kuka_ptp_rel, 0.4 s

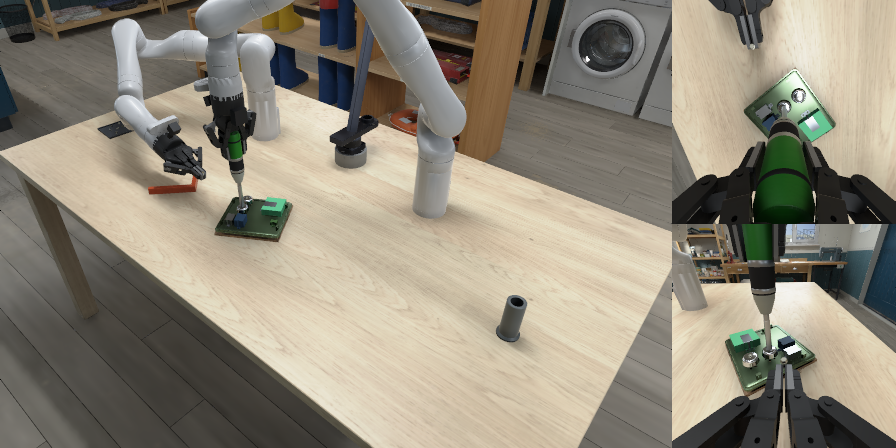R joints -58 89 -65 110 1 35 109, 449 -161 102, 1 97 -25, 100 -1 -1, 2. L joints 32 33 -21 82 12 67 43, 421 -27 212, 0 0 -100, -99 13 0, 40. Camera 1103 898 831, -60 -52 -61, -66 75 0

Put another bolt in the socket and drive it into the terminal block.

R: GRIP(0.0)
L: PTP_REL {A1 0.02, A2 -0.34, A3 0.05, A4 -0.35, A5 -0.20, A6 0.58, A7 -0.35}
L: GRIP(29.7)
